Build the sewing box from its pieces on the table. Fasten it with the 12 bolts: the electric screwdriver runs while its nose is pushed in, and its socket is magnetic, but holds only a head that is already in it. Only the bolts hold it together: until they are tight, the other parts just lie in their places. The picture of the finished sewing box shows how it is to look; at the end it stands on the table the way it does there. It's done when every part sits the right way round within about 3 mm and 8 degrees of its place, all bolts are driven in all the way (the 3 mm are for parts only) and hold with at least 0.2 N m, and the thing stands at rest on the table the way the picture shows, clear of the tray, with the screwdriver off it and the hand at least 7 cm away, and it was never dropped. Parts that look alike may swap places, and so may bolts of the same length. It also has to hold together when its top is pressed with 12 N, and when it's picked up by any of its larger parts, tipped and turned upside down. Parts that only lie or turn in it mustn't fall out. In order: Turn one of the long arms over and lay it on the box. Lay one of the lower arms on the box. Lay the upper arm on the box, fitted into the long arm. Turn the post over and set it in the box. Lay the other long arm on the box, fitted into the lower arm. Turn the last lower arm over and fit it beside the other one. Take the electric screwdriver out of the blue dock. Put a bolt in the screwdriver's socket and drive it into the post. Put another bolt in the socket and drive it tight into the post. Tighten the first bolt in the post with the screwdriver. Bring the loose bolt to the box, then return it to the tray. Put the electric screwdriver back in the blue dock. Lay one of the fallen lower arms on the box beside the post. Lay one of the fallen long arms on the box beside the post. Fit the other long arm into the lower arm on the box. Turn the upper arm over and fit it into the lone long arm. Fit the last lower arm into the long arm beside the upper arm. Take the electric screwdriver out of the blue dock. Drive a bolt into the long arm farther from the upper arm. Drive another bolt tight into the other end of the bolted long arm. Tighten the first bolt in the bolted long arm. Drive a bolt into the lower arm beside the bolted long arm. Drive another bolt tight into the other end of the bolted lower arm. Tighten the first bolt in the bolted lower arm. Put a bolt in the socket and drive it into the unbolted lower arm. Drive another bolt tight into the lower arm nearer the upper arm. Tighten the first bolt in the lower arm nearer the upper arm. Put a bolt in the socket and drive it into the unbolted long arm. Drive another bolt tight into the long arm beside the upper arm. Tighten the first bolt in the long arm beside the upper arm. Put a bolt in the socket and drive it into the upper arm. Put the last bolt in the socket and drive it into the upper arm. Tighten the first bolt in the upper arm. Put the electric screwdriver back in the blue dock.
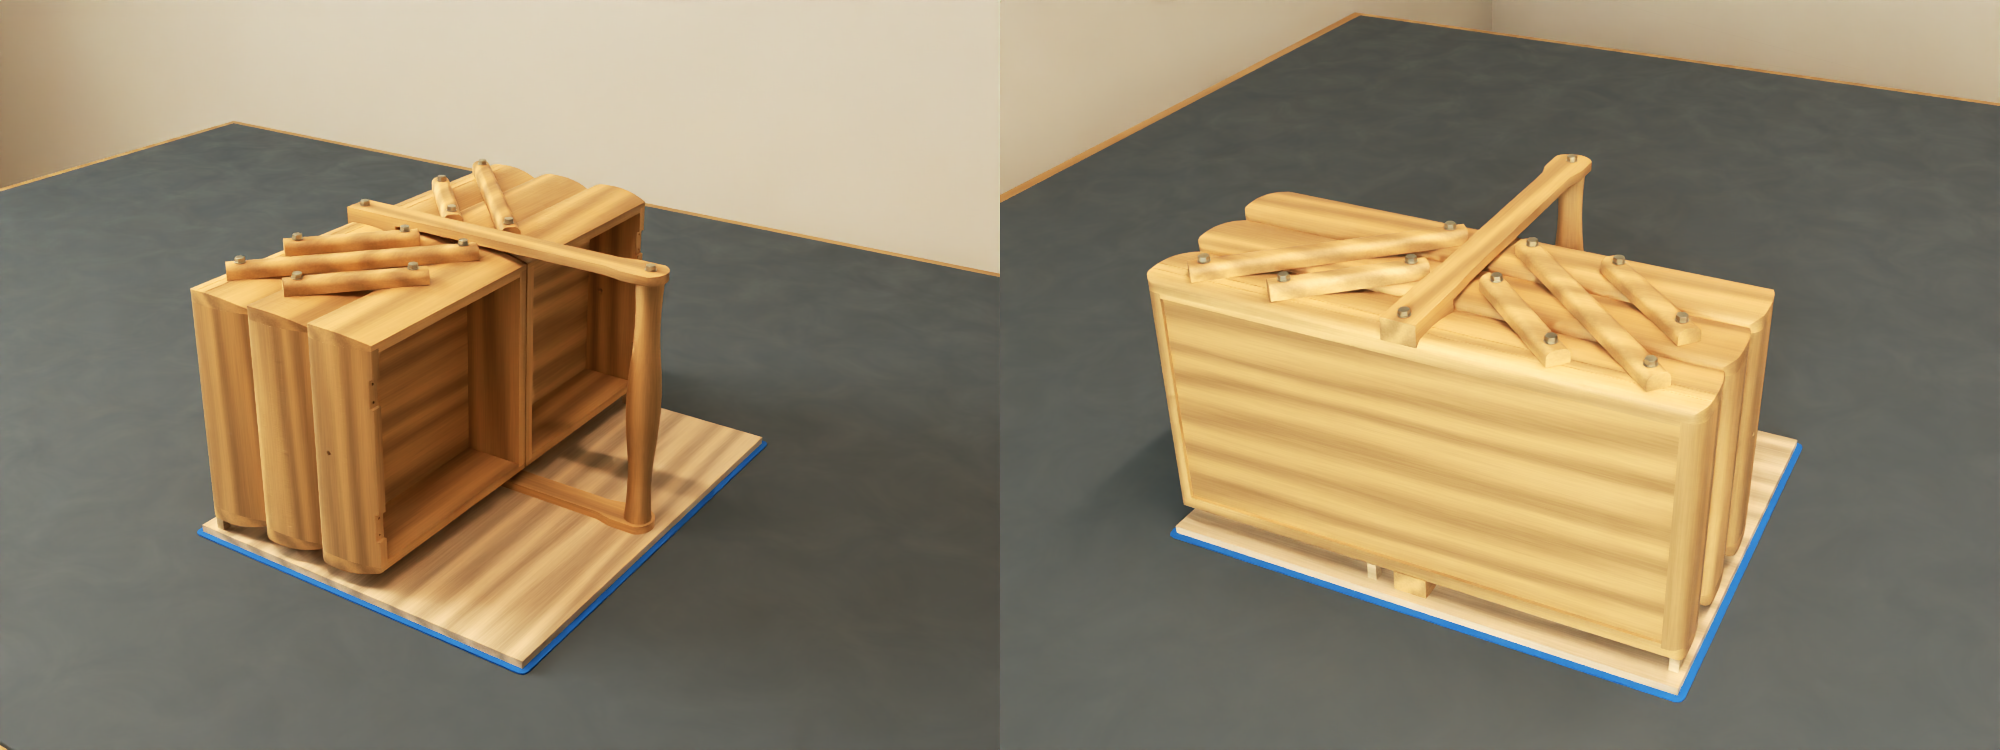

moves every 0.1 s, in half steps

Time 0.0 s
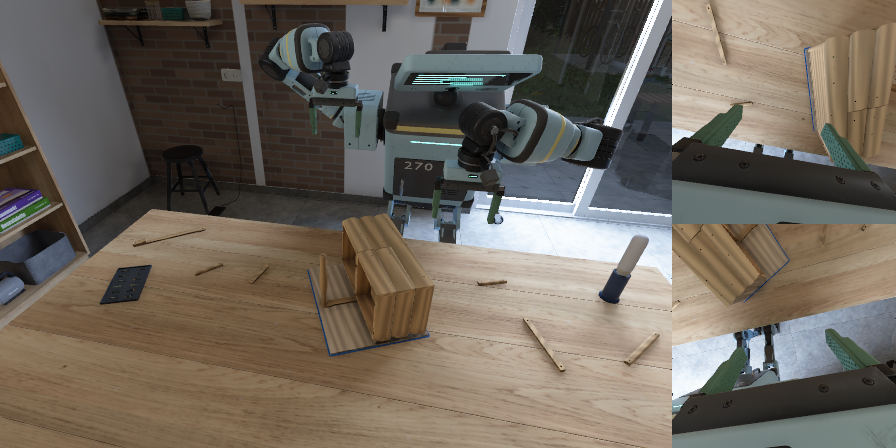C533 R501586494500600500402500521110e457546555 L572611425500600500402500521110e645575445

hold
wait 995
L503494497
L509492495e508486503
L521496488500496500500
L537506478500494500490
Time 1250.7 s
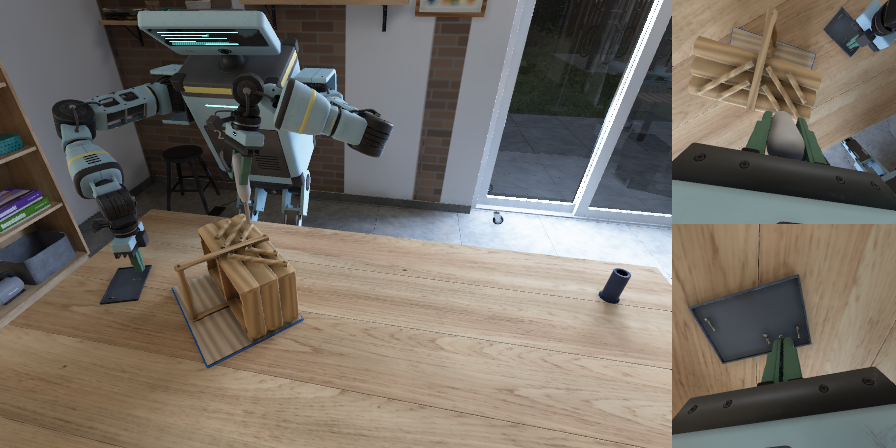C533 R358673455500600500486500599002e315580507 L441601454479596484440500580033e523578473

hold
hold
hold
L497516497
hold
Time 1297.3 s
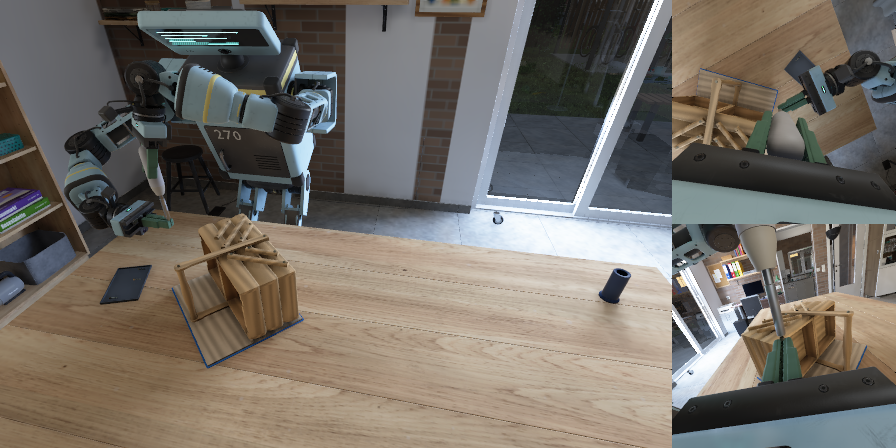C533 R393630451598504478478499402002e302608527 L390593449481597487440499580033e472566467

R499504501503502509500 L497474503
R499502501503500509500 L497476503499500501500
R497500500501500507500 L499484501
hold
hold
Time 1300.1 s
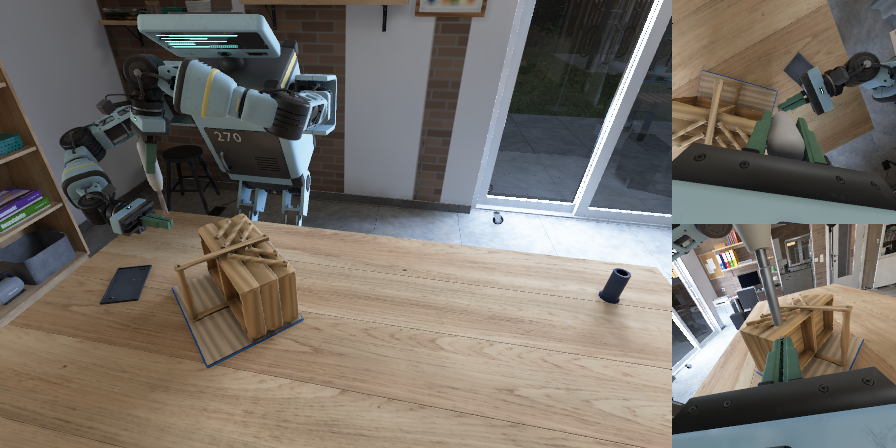C533 R393631451597510478478499403002e300606527 L389592449480597486440499580033e472565467

L501518501
R500498500 L500514500
L500510500
L500508500
L500508500
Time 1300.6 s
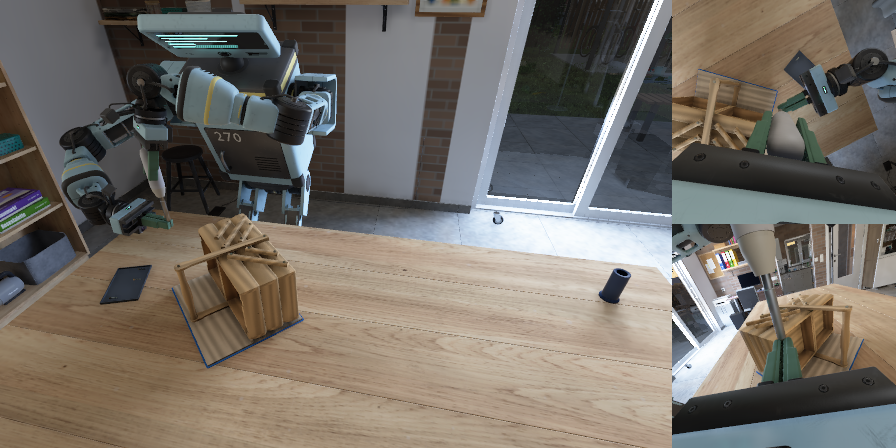C533 R393631451597510478478499403002e300606527 L390596449480597486440499580033e473567466

L500508500
L500508500
L500510500
L500510500
L500510500
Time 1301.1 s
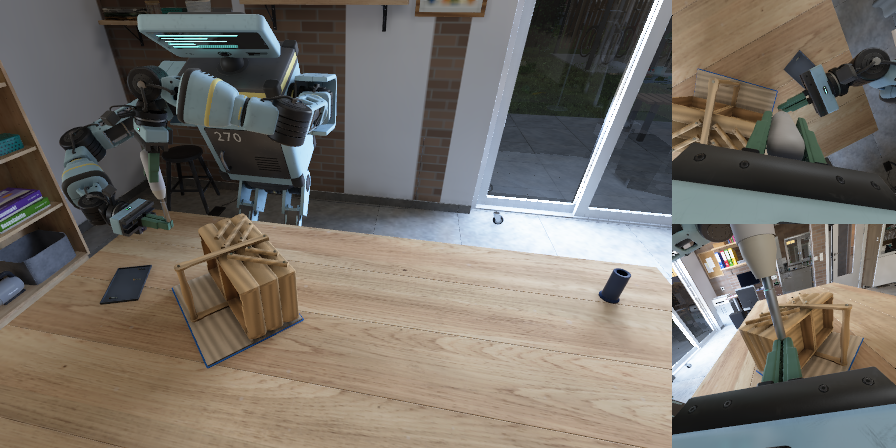C533 R392631451597511478478500403001e300605527 L389597450480597485440499580033e473568466

R504494501499500499507 L501510499
L500510500
hold
R500494500500498497507
R500494500
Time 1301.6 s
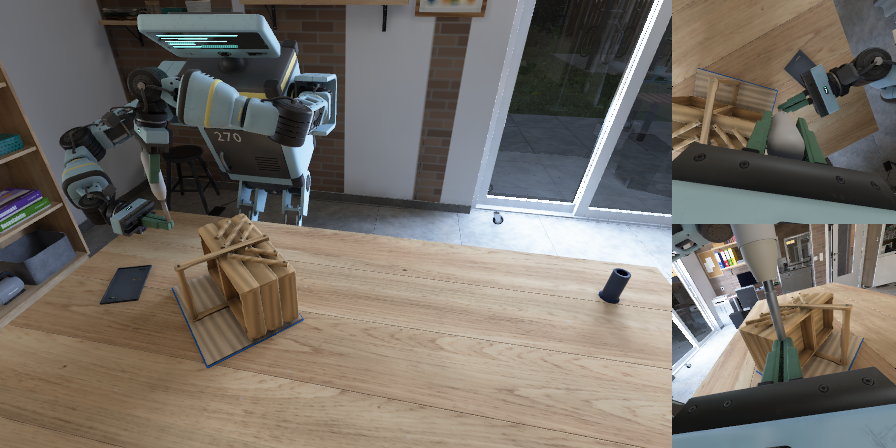C533 R393631451597511478478500403002e300605527 L390597449480597486440499580033e473568466

hold
hold
hold
hold
hold
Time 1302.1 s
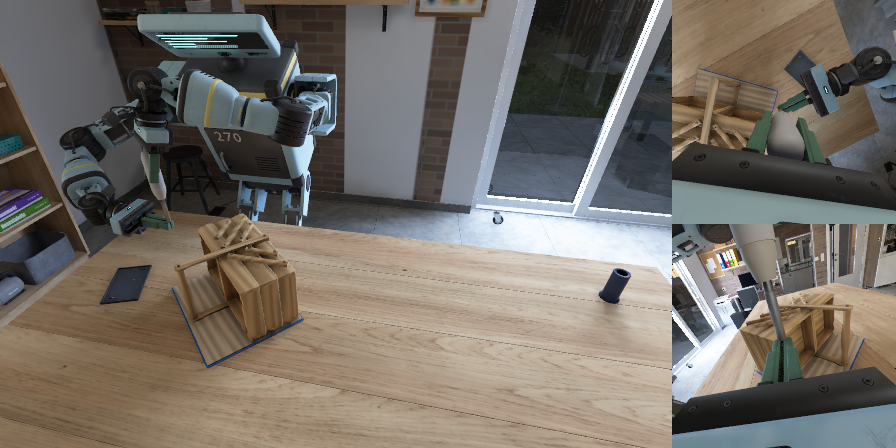C533 R393631451597510478478500402002e300606527 L390597449480597486440499580033e473568466

hold
hold
R501496501499500499500
hold
hold
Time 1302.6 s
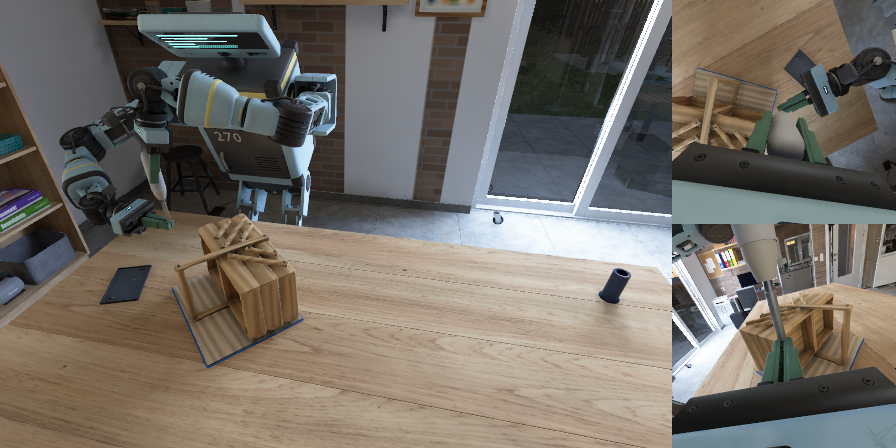C533 R393631451597510478477500403002e300606527 L390597449480597487440499580033e473568466

L499506501
L500500500
L500492500
L500494500
R500500500500500500524
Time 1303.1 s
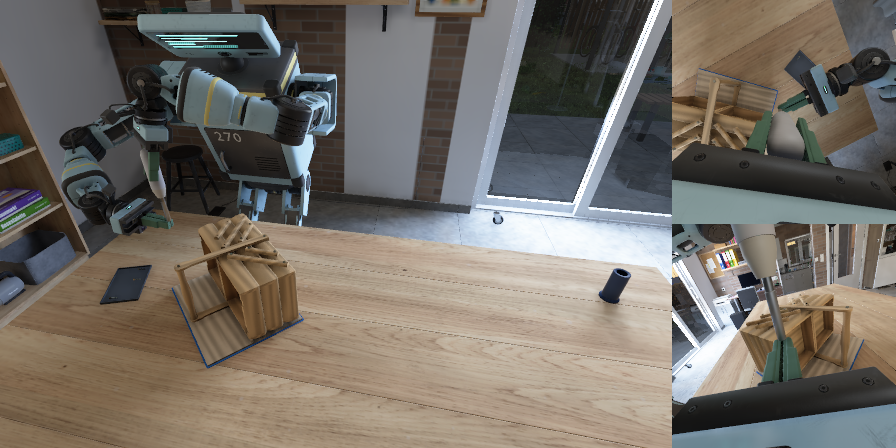C533 R393630451597510478478499402001e300605527 L390596449480597486440499580033e473568466

R500502500500500500500
hold
hold
hold
R501502501499500493500
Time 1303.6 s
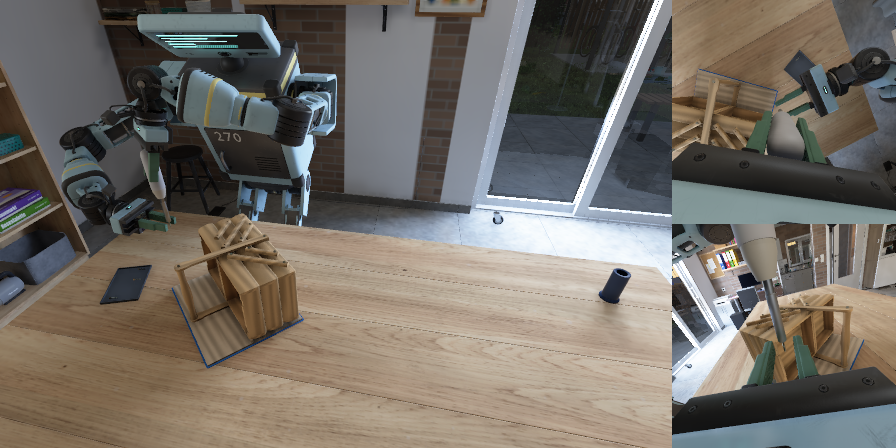C533 R393631451597510478478499402026e300606527 L390597449480597486440499580033e473568466

R501502501497500486500 L500496500
R497502503 L500482500
R490500501499500496500 L501466501
R483498505499498501500 L515464505
R476502507501496504500 L532474511
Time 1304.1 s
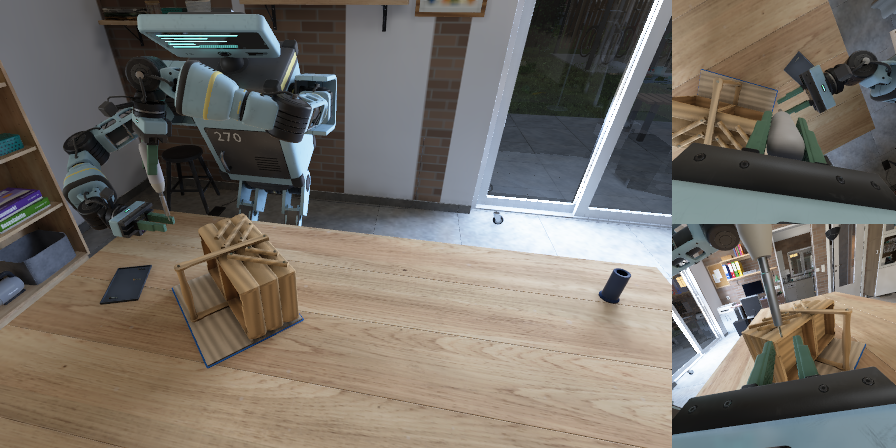C533 R391631452598503479479499402026e301609528 L391591450480597486440499580033e473565467

R473502507503490511500 L556486515e554494495
R473506507504486518500 L575496523
R476506507504482524500 L584502524
R479516509505478528500 L589512526
R479506504501476530500 L586502526
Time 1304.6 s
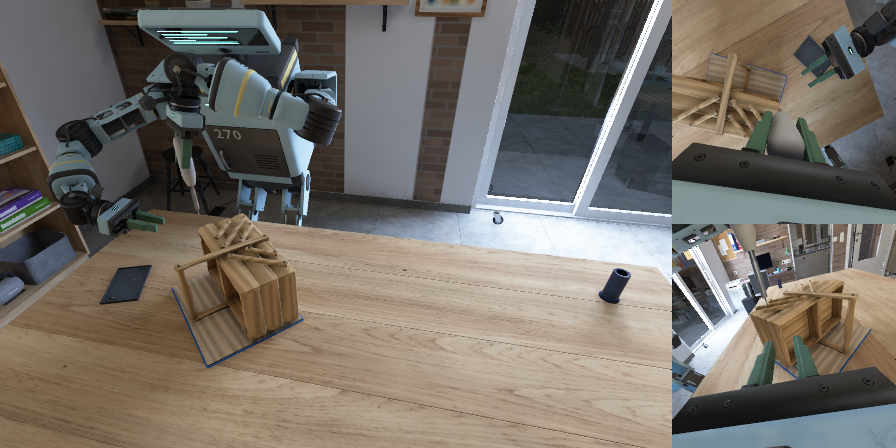C533 R384632453597521493493499400026e300599525 L410591456480597486440499580033e492567466

R477510505502476531500 L586504529
R477510505501476530500 L584504527e580506511
R476510504498476530503 L580506526
R476512504498476530500 L562510518
R477506500497476531497 L541510514
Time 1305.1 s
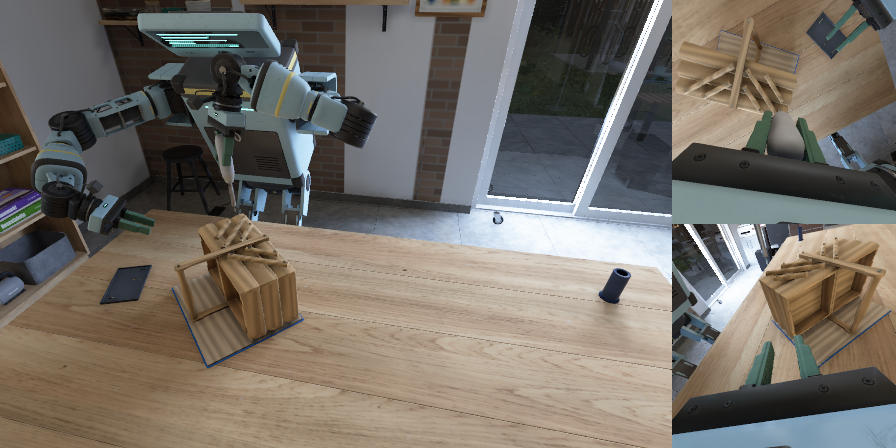C533 R377635454587548513515499401029e304589517 L431593463480597485440499580033e513570470

R476516501495476530500 L520512506
R475516500492476530497 L506508503
R476516498492476530500
R479516498491476528497e525468476
R479518498488478528500 L500498500
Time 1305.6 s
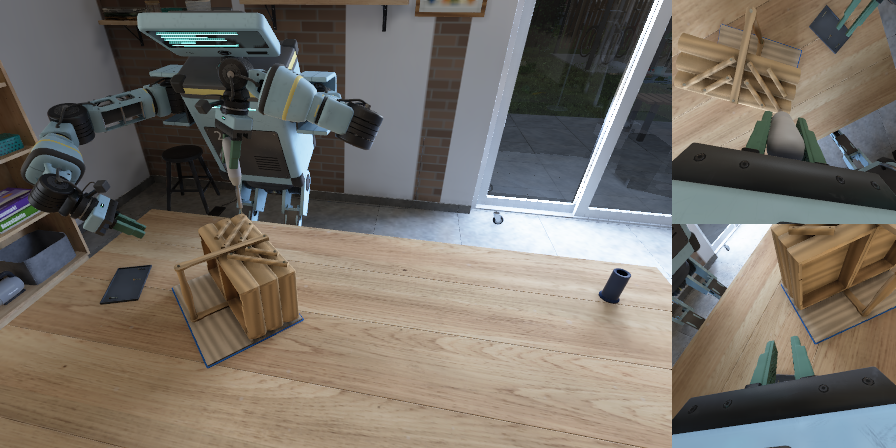C533 R371640454566571526537500407020e311582510 L434595464480597486440499580033e516572470

R477518497488476528497
R479518495487476527500
R480520497487476527500
R482522495484476527500
R482522495483478525497
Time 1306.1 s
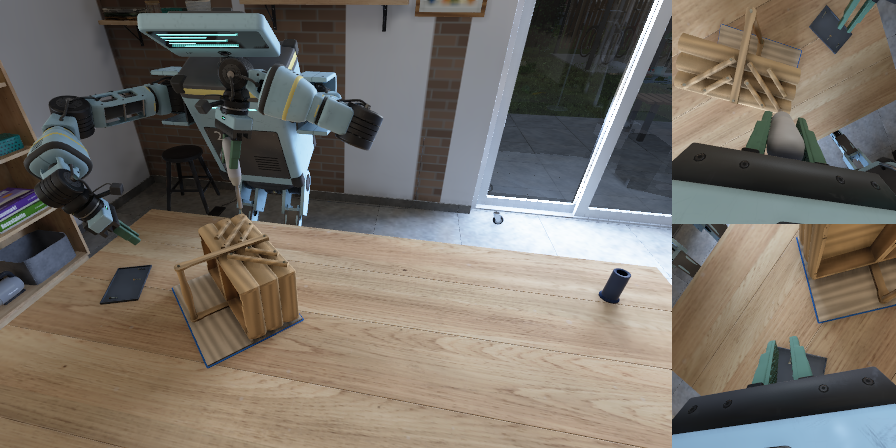C533 R365645453540588527557500418017e316576506 L434595464480597486440499580033e516572470

R483520494483478525500 L500498500
R486520494481476524500
R486520494480476522500
R485522495480478522500
R486520494480478519500
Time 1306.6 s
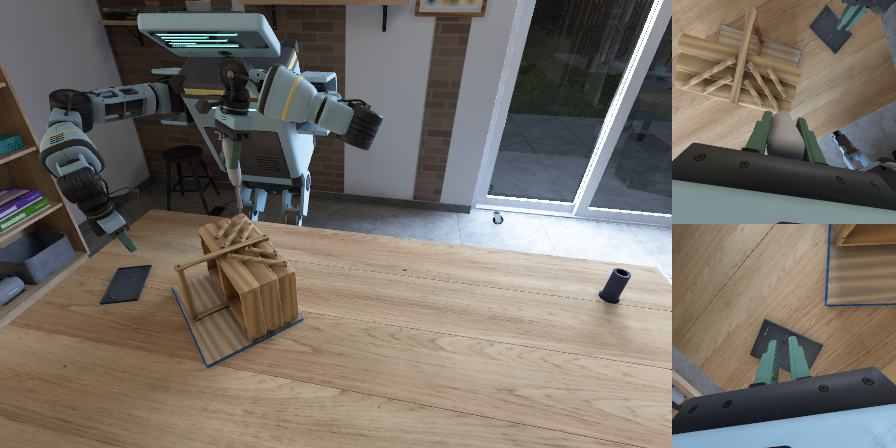C533 R360651451514598516574500432014e317572506 L434595464480597486440499580033e516572470

R489518494478476518503
R490518496480474517500
R492516497484472512497
R493514496490468507500
R496512499494466503500
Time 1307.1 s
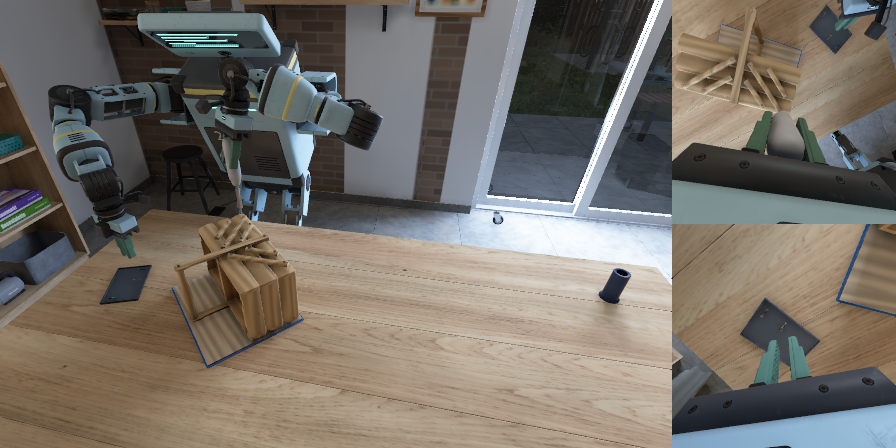C533 R358656449500600501589500454014e317570506 L434595464480597486440499580033e516572470

R497510500497464500500
R497508500497464500500
R497506500500464500500
R500508500500462500503
R500508500500462500500e503502500
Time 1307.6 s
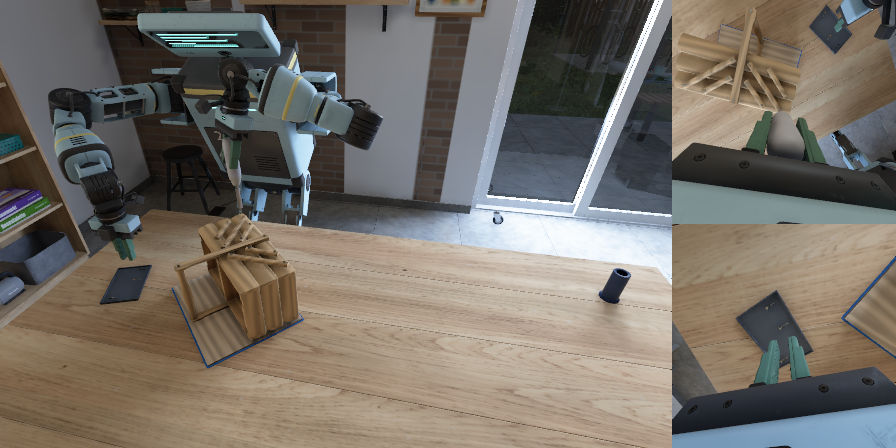C533 R357658449500600499599500487017e316572507 L434595464480597486440499580033e516572470

R497508500500462500497
R497506500500462500500
R497512503500462500497
R499506499500464500500
R499506499500464500500
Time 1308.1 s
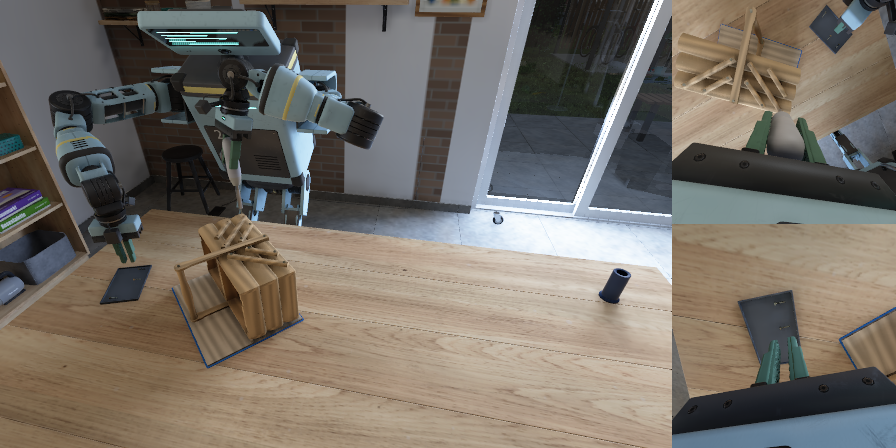C533 R356660449500600500597500523012e316574507 L434595464480597486440499580033e516571471

R499506499500462500500
R497508500500462500500
R497508500500462500500
R497508500500462500500
R497508500500462500500
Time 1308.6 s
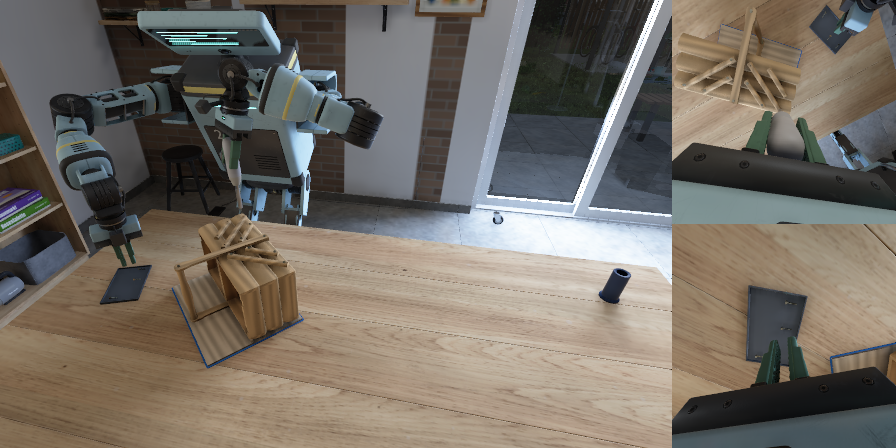C533 R356662449500600500582500557012e316576507 L434595464480597486440499580033e516571471

R497508500500464500500
R497506500500464500500
R497506500500462500500e500500500
R497508500500462500500
R499508501500464500500
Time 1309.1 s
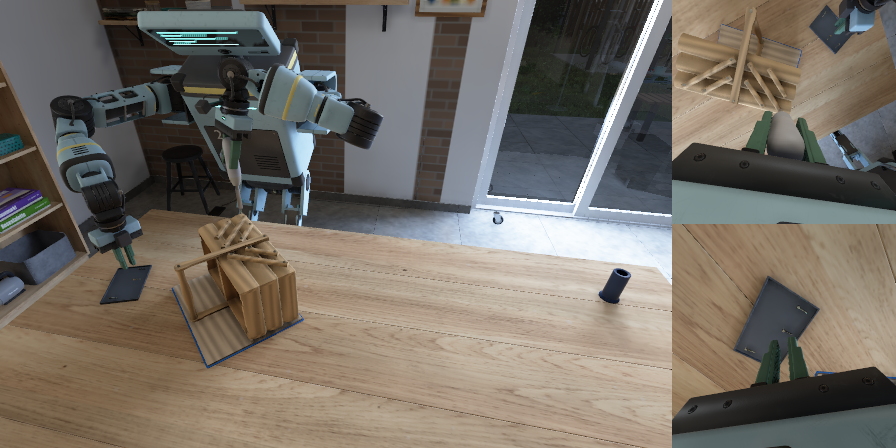C533 R355664448500600500557500582012e316577507 L434595464480597486440499580033e516572471

R499508501500464500500
R497506500500462500500
R497506500500462500500
R499506499500462500500
R499508499500462500500
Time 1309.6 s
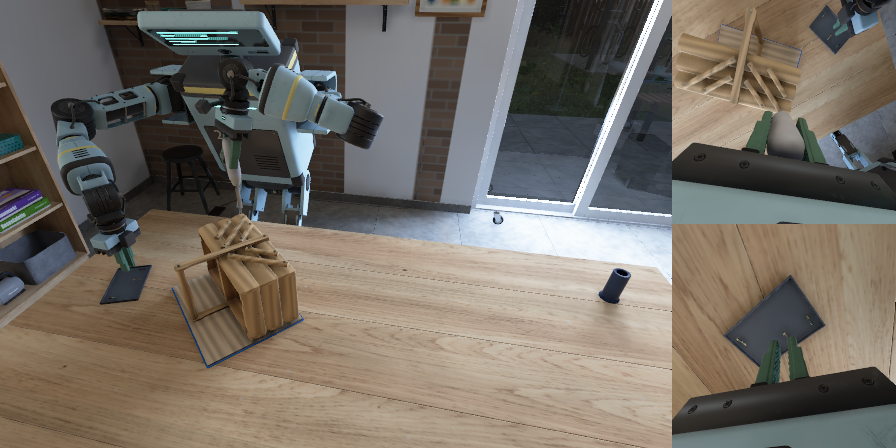C533 R355666448500600500525500597012e315579507 L434595464480597486440499580033e516572471

R499508501500464500500
R499508501500464500500
R499510499500464500500
R499512499500470500500
R499516501500478500500
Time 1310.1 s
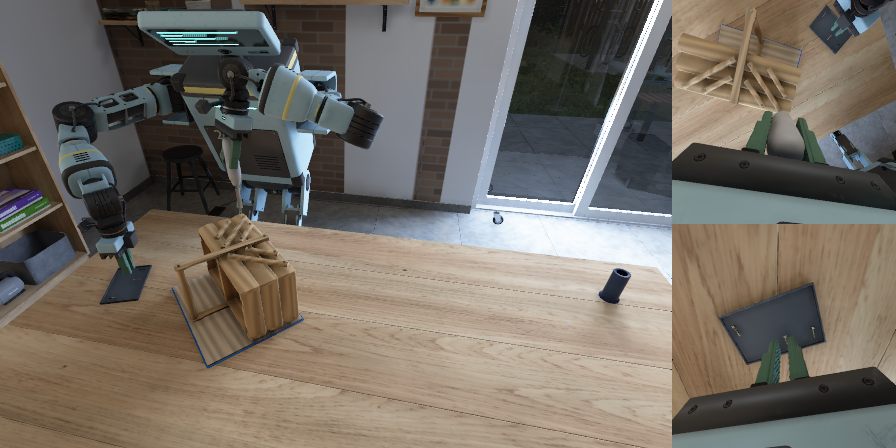C533 R354669448500600500492500600012e316581507 L434595464480597486440499580033e516572471

R499516501500486500500
R499512501
R500506500
hold
hold
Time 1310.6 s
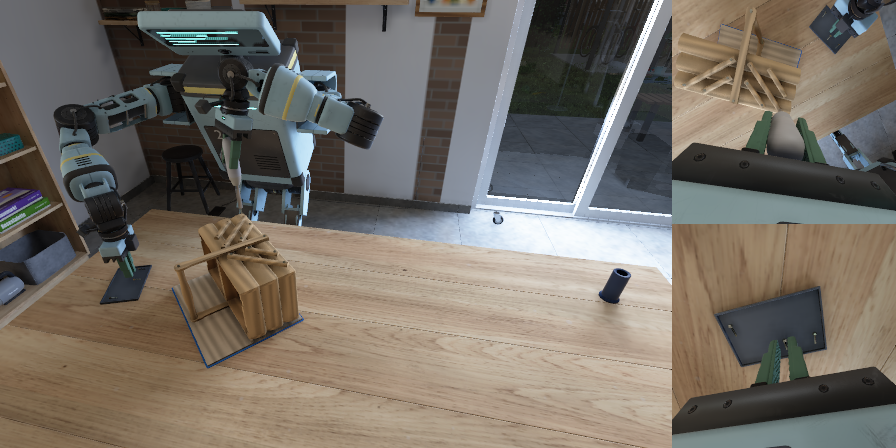C533 R354672448500600500485500599012e316583507 L434595464480597486440499580033e516572471

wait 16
R501502501
R503504500e503496497
R506504500
R507504499
R508506500500498500500
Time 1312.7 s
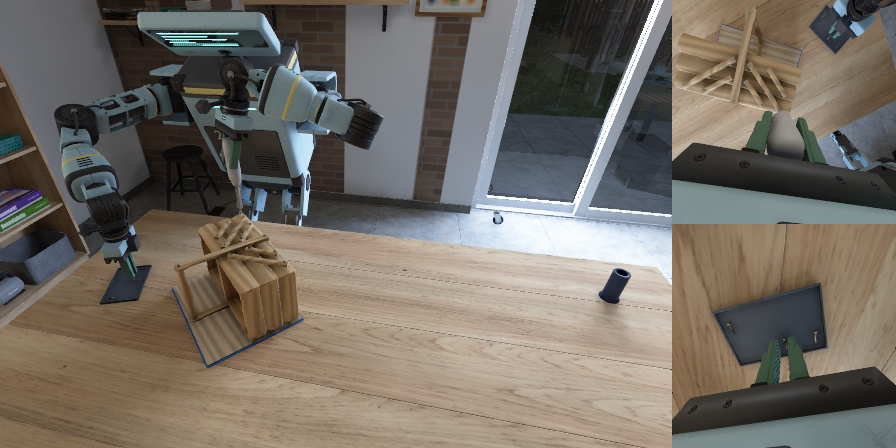C533 R355672448500600500486500599012e317583506 L434595464480597486440499580033e516572470

R508508503
R507506502
R507506502
R508506500
R510508502
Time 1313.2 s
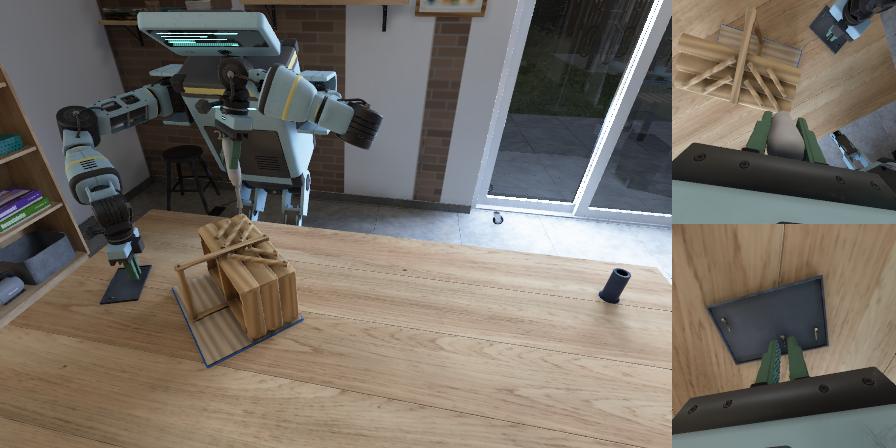C533 R358674449500600500485500599012e318584505 L434595464480597486440499580033e516572470

R507508502
R504508501
R503508500
R500510500
R500508500
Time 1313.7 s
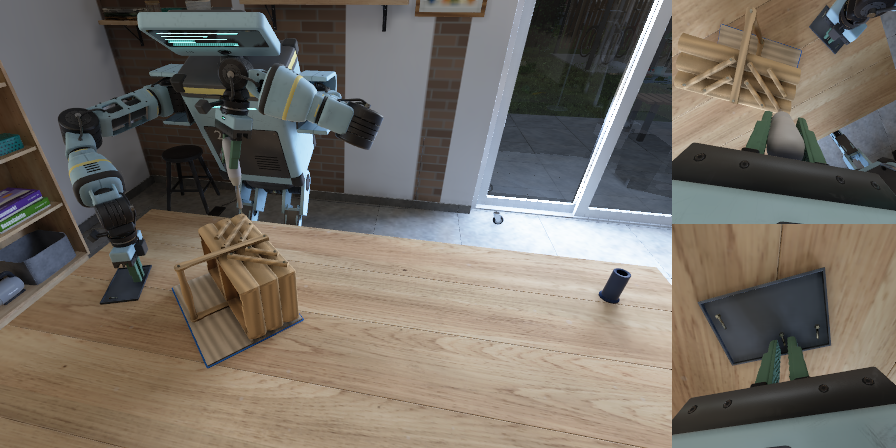C533 R359677449500600500485500599012e319585505 L434595464480597486440499580033e516572470

R500506500
R500504500
hold
R500502500
R500504500
R500500500
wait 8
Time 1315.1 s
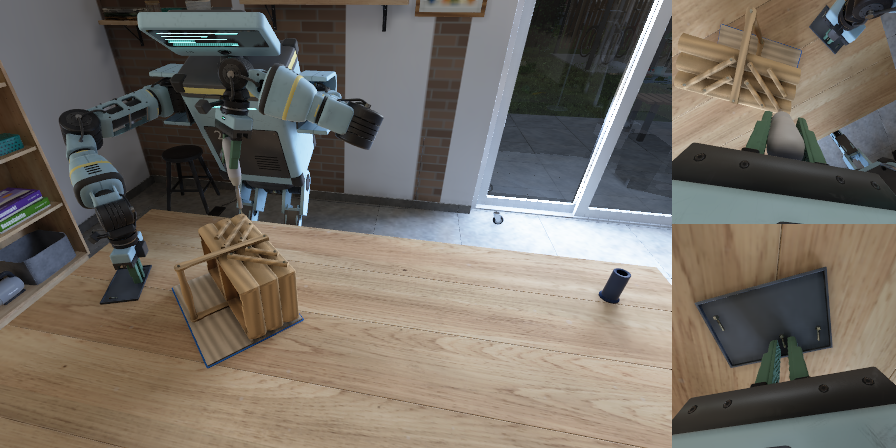C533 R359678449500600500485500599012e319586505 L434595464480597486440499580033e516572470

R500500500500500500497
hold
R500500500500500500497
hold
R500500500500500500497
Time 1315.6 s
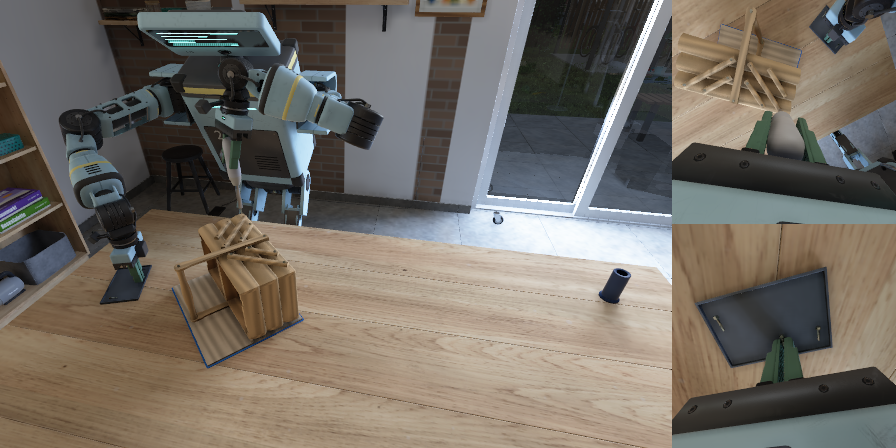C533 R359678449500600500485500599002e319586505 L434595464480597486440499580033e516572470

R500496500
R500492500
R500486500
R501484501
R501484501500500500507
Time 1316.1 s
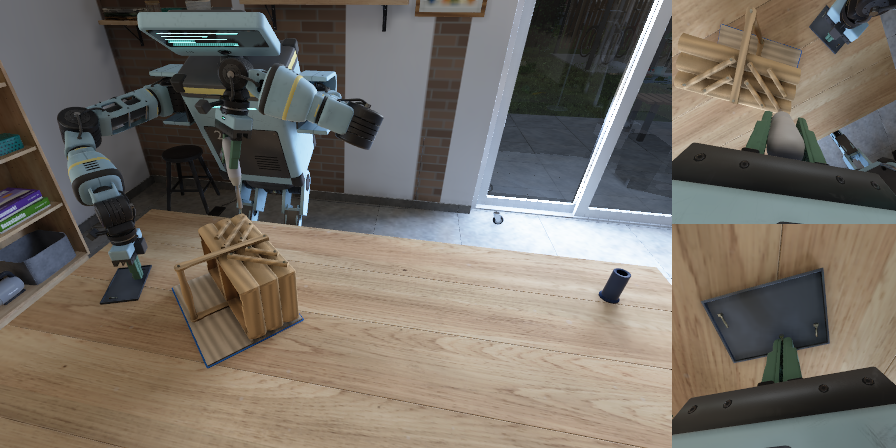C533 R359675449500600500485500599001e319584505 L434595464480597486440499580033e516572470

R499486501
hold
R500496500
hold
hold
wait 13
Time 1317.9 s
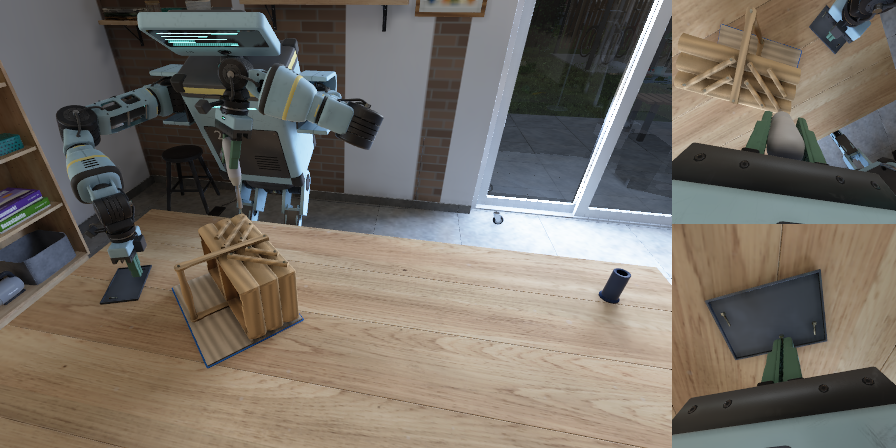C533 R359673449500600500485500599002e318583505 L434595464480597486440499580033e516572470

Le489524494
Le476548490
Le471556490
Le468552492
Le468550495
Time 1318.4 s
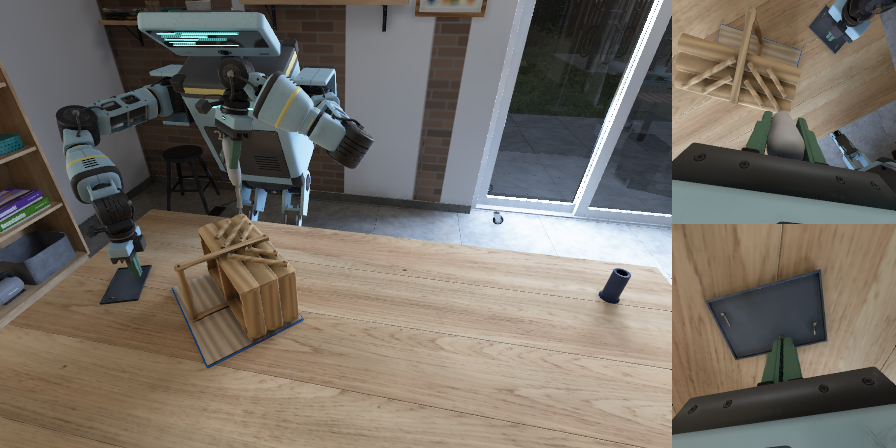C533 R359673449500600500485500599002e318583505 L434595464480597486440499580033e510583468

Le476534498
hold
hold
hold
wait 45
L501500501
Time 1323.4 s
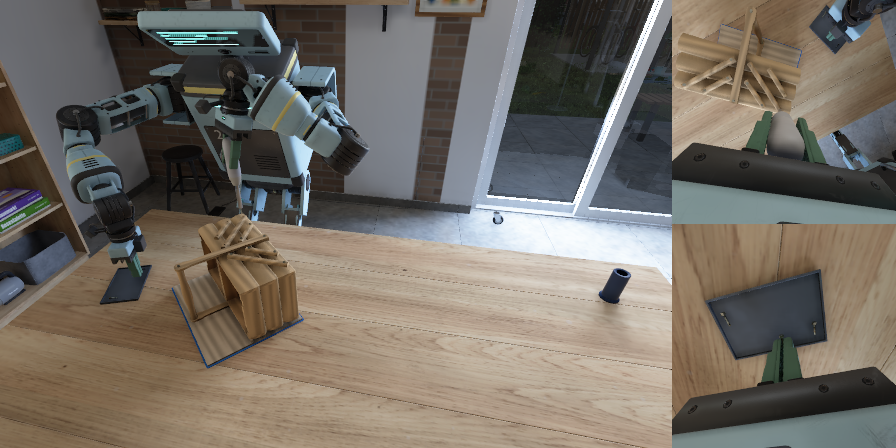C533 R359673449500600500485500599002e318583505 L434595464480597486440499580033e507587468

L506504503
L508508503
L504506501
L500504500
hold
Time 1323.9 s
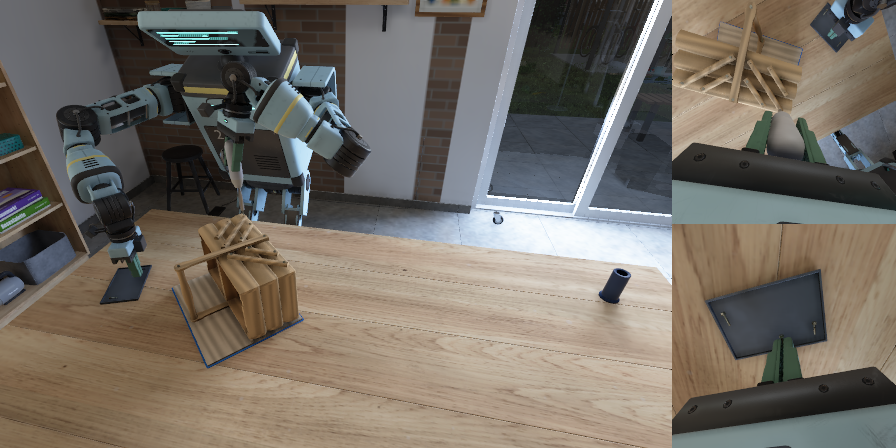C533 R359673449500600500485500599002e318583505 L435597464480597486440499580033e508588469

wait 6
L501500501
hold
L500502500
L499502499
L499502499
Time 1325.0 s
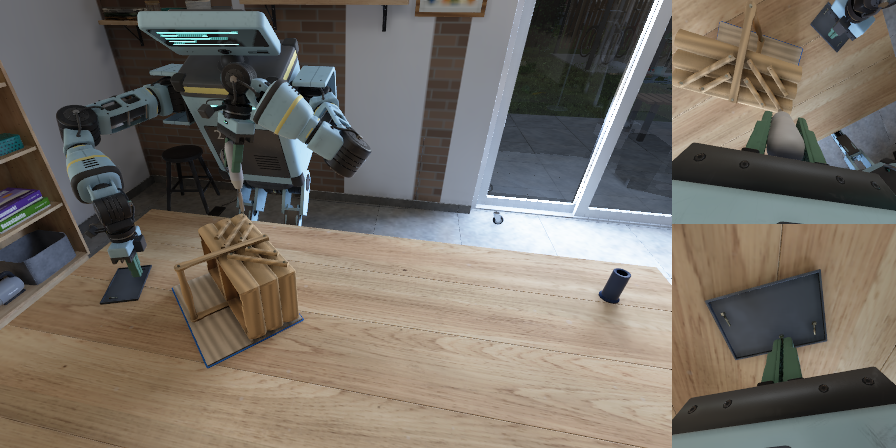C533 R359673449500600500485500599002e318583505 L435598464480597486440499580033e508589469

L499502499
L500502500
L500502500
L500502500
L500502500
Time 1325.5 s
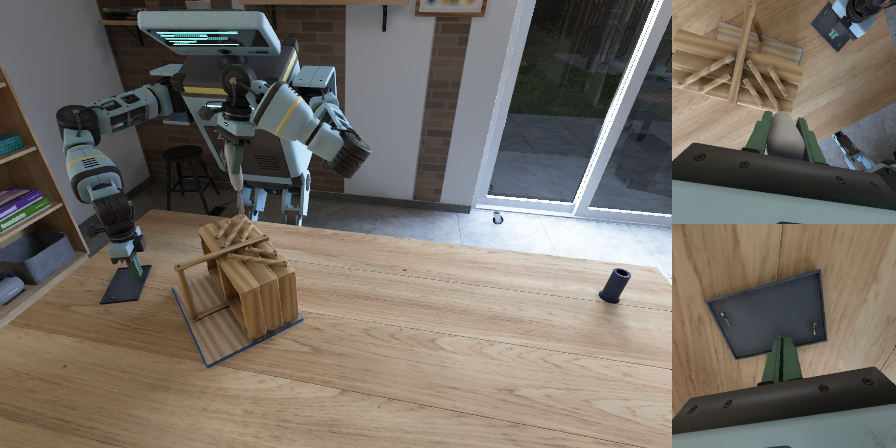C533 R359673449500600500485500599002e318583505 L434599464480597486440499580033e509590469

L501502501
L501502501
hold
L500502500
hold
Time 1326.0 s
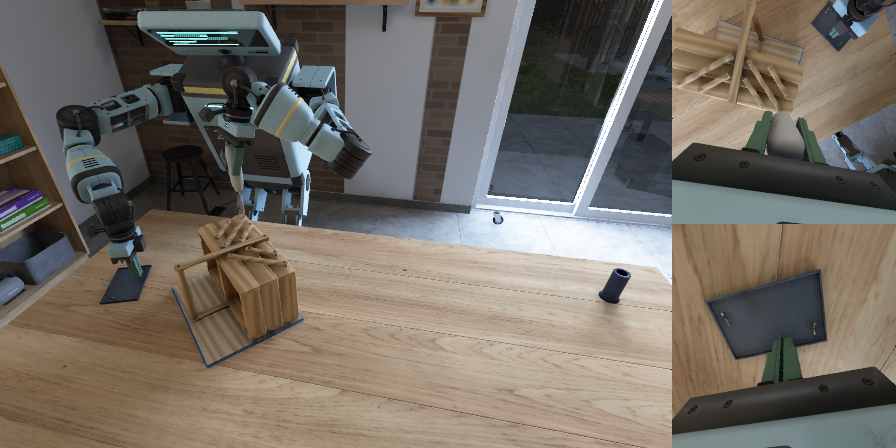C533 R359673449500600500485500599002e318583505 L435600464480597486440499580033e509590469

L501502501
hold
L500502500
L499502501
L499504501
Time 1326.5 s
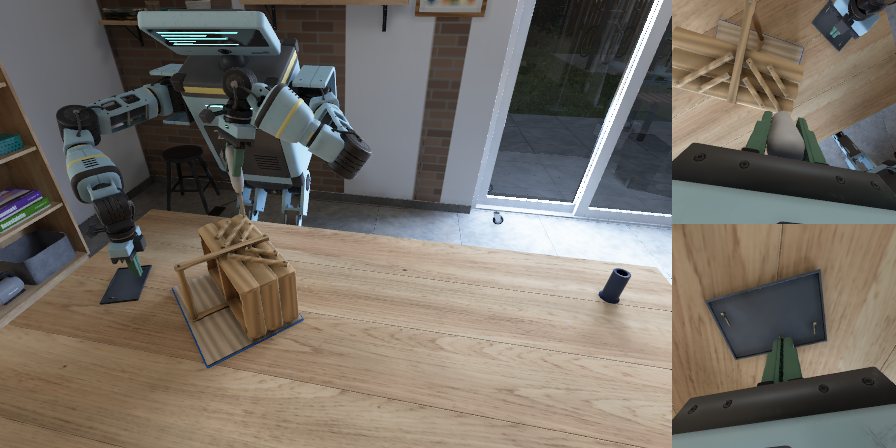C533 R359673449500600500485500599002e318583505 L435600464480597486440499580033e509591469

hold
hold
L500502500
hold
hold
Le494512500
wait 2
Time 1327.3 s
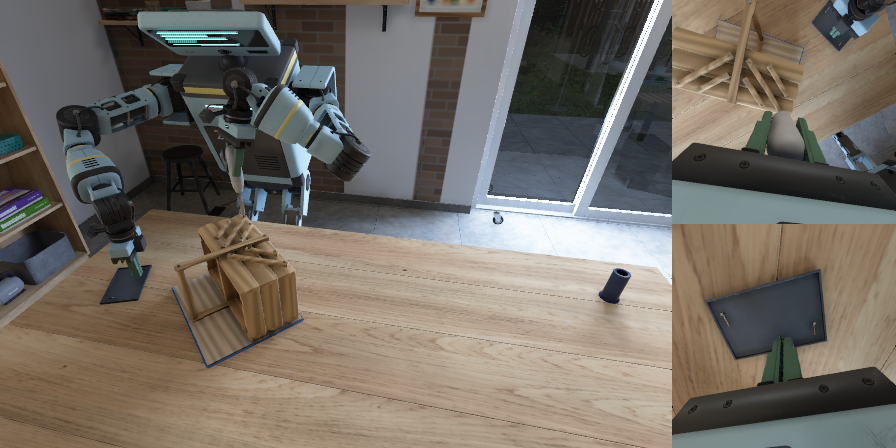C533 R359673449500600500485500599002e318583505 L435600464480597486440499580033e508592469

L500502500
L499500499
L497500500
hold
hold
L499500499
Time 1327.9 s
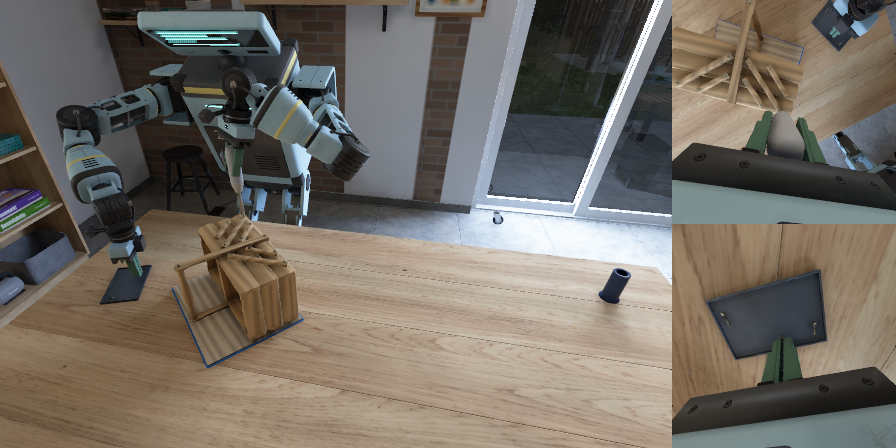C533 R359673449500600500485500599002e318583505 L434600464480597486440499580033e508592469

hold
hold
L501500499
L503500500
L503500503
L500500503
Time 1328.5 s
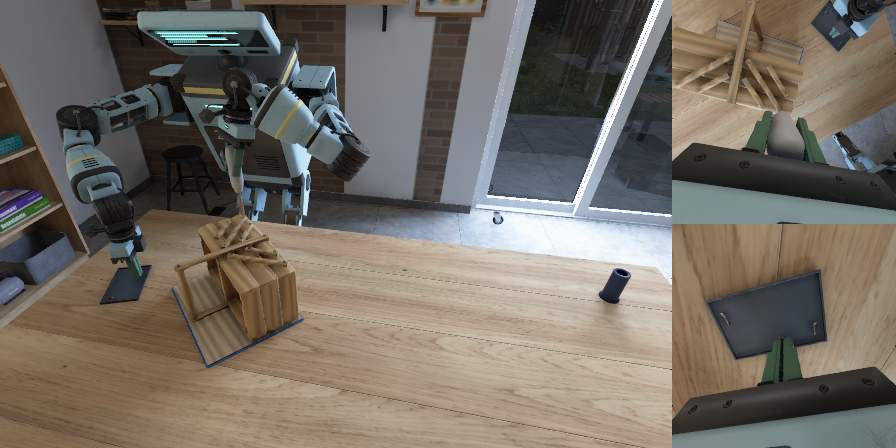C533 R359673449500600500485500599002e318583505 L435600464480597486440499580033e508592469

L497502503
hold
L497500500
L496500499
L497500497
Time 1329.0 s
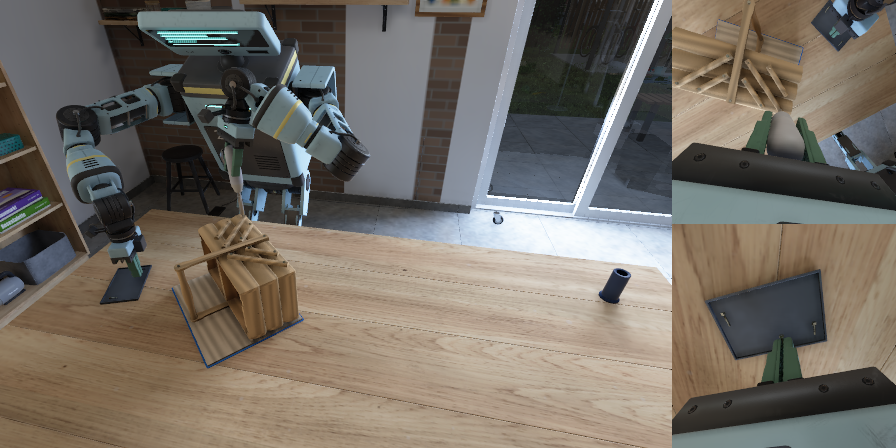C533 R359673449500600500485500599002e318583505 L434600464480597486440499580033e507592469

L500500497
L503500497
hold
L503500500
hold
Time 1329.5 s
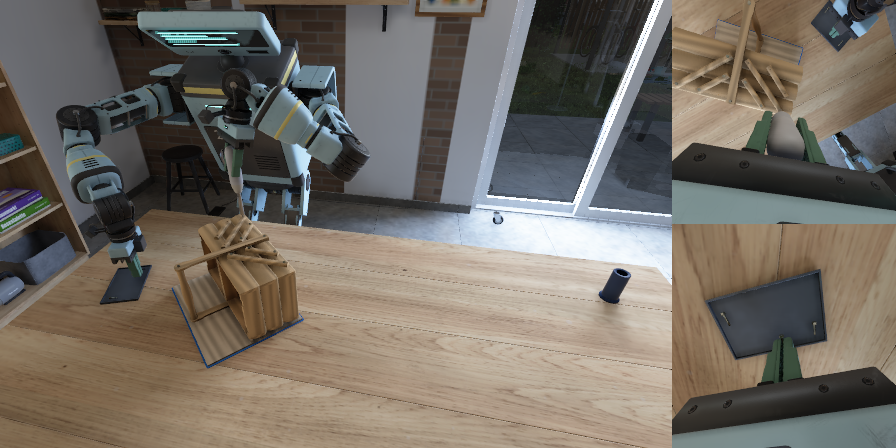C533 R359673449500600500485500599002e318583505 L434600464480597486440499580033e508592469

L501500501
hold
L499500501
hold
hold
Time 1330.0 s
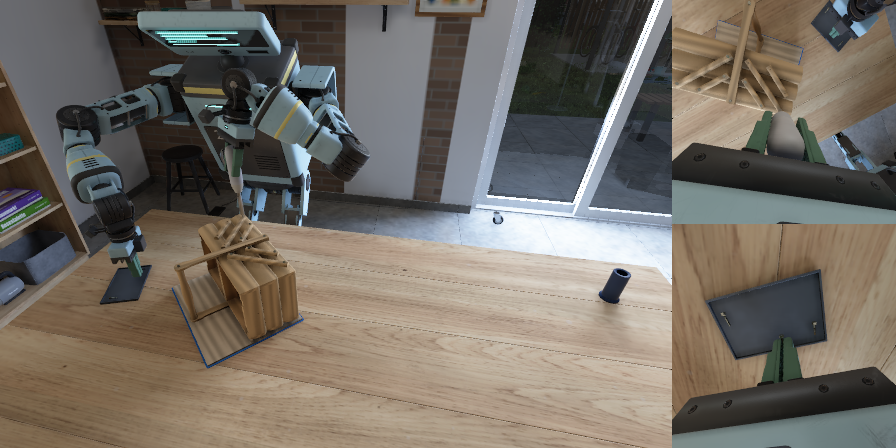C533 R359673449500600500485500599002e318583505 L434600464480597486440499580033e508592469

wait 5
L500502500
L500506500
L500508500
L500508500
hold
L500508500
